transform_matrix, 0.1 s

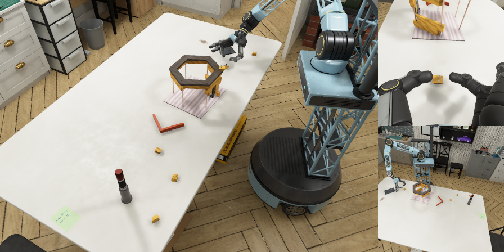R 550 -299 71, 45 65 -61, 85 -52 7, 35, tips 0 -30 158, 30 124 157, 0 28 161, -30 123 158. Base. Camera 581 1306 1154, 9 -67 -73, -99 -13 0
matrix: 0.276 0.850 0.448 0.550 0.551 -0.522 0.651 -0.299 0.787 0.068 -0.613 0.071; gripper: 0.035; thumb: 0.000 -0.030 0.158; index: 0.030 0.124 0.157; middle: 0.000 0.028 0.161; ring: -0.030 0.123 0.158
base: 0.000 0.000 0.000

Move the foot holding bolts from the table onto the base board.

matrix: 0.370 0.854 0.367 0.550 0.685 -0.517 0.513 -0.299 0.628 0.061 -0.776 0.080; gripper: 0.036; thumb: 0.000 -0.031 0.158; ring: -0.030 0.124 0.157
